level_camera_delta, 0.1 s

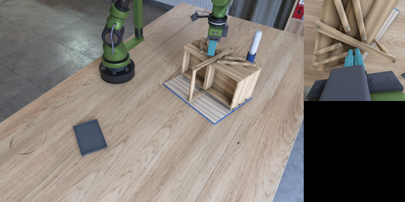R 245 578 897, 0 100 0, -25 0 -97, 6. Camera 1533, 0 69 72, 100 -1 0

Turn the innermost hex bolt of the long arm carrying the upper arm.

R500501500501553500494
